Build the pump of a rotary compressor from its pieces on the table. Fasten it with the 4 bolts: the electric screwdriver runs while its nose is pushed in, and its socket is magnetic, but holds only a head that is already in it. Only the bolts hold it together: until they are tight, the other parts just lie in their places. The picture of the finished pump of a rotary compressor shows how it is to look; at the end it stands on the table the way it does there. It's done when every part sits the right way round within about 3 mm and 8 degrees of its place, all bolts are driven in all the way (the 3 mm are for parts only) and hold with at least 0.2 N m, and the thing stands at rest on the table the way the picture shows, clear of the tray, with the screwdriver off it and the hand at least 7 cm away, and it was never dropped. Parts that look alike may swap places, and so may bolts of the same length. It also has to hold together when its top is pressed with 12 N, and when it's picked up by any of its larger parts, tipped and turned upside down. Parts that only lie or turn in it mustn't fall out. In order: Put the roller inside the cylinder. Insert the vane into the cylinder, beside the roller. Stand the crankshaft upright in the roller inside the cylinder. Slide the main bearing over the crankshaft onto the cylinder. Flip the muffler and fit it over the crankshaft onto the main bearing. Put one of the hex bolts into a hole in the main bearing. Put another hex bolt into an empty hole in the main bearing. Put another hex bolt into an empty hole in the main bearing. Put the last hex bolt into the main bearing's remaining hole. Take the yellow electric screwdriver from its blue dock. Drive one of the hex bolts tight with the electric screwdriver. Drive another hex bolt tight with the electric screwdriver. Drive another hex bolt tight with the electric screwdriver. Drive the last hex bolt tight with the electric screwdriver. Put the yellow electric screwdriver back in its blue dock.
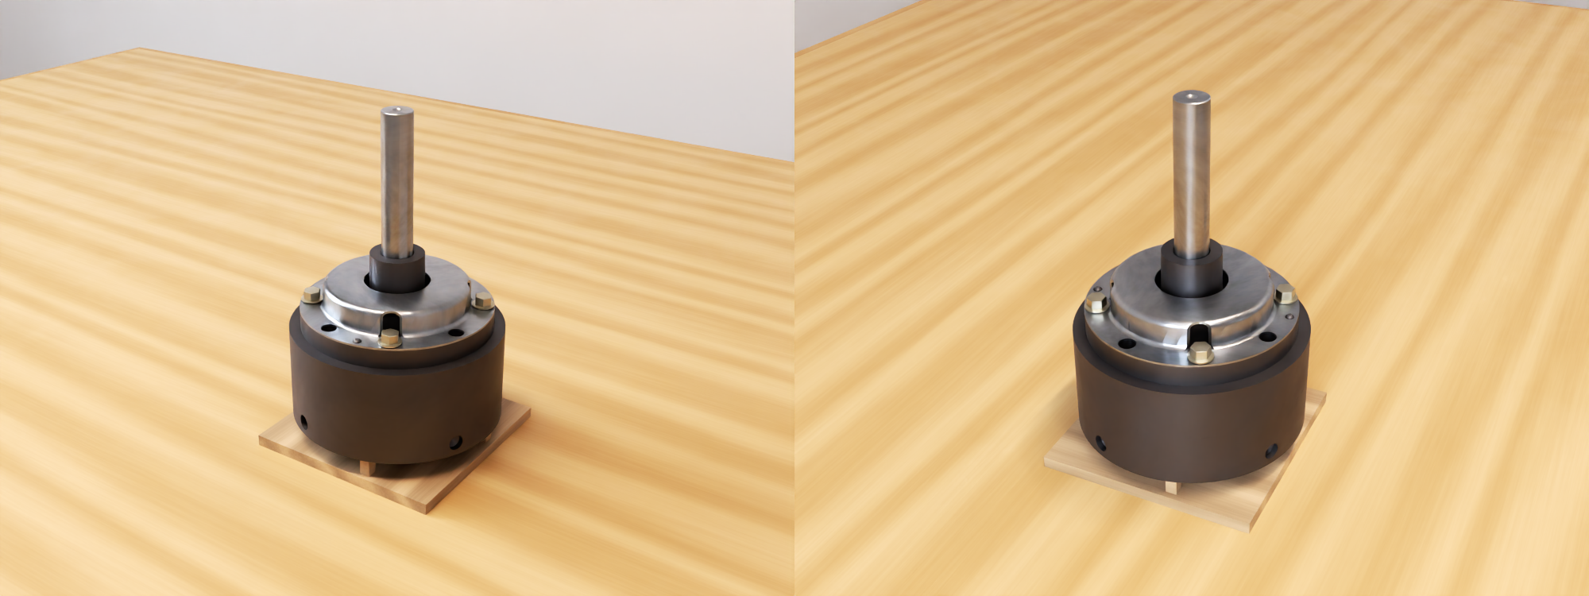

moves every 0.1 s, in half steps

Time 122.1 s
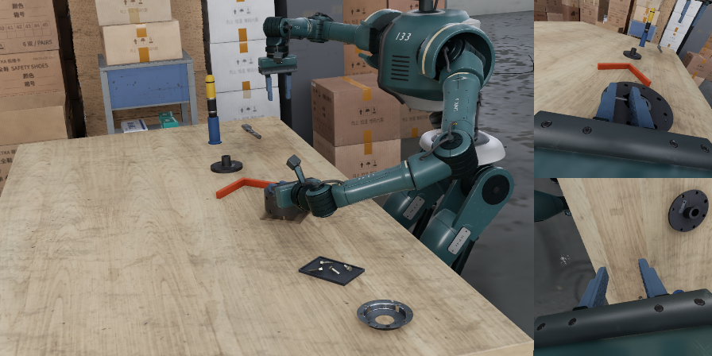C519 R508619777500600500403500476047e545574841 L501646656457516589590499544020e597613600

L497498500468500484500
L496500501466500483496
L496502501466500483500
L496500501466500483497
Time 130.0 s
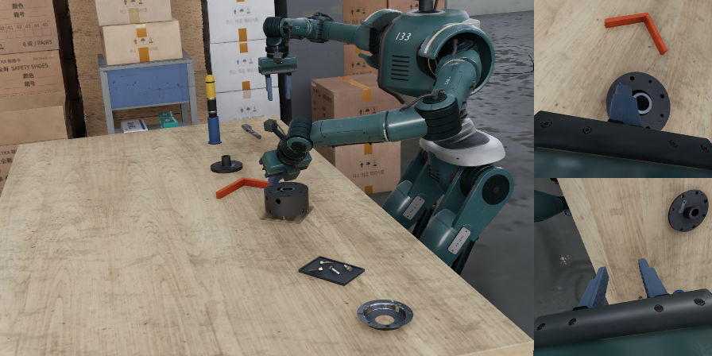C519 R508619777500600500403500476047e545574841 L499643656469571564590499544000e587592596

L493486496
hold
hold
hold
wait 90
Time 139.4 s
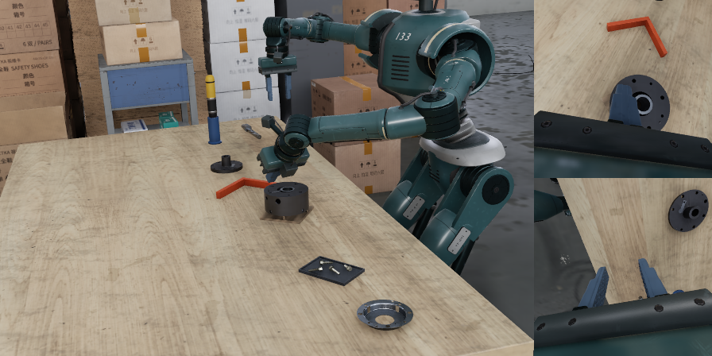C519 R508619777500600500403500476047e545574841 L498641655469570564590499544000e586591596

L501504501
L504510501
L506518503
L506522503
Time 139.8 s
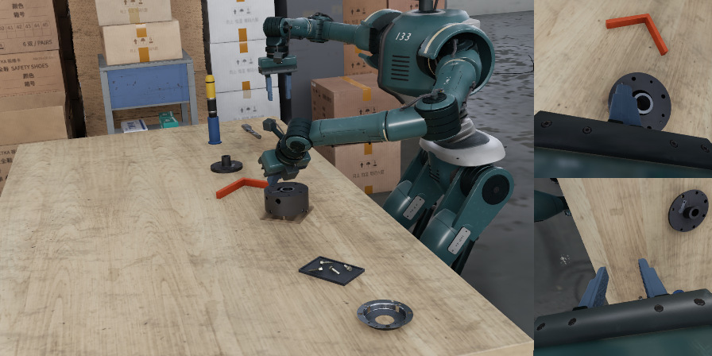C519 R508619777500600500403500476047e545574841 L499644656469570564590499544000e587592596

L506522503
L504520501
L501514501
L501510501
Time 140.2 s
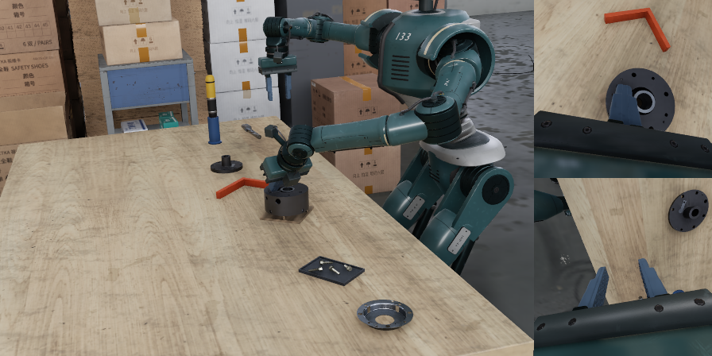C519 R508619777500600500403500476047e545574841 L499648656469570564590499544000e587594596

L500506500
L500506500
hold
L501506501
hold
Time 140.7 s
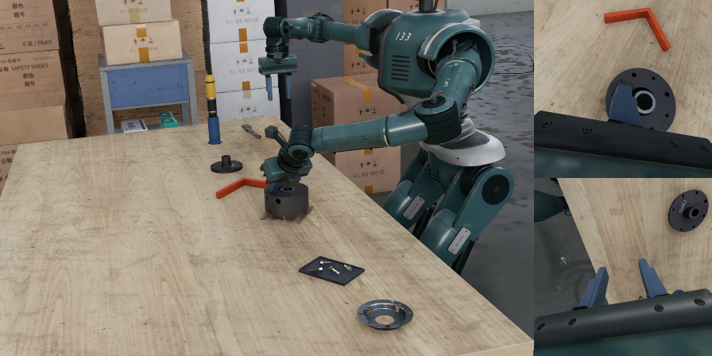C519 R508619777500600500403500476047e545574841 L499648656469570564590499544000e587594596

L504506501
hold
L506506503
L507506501
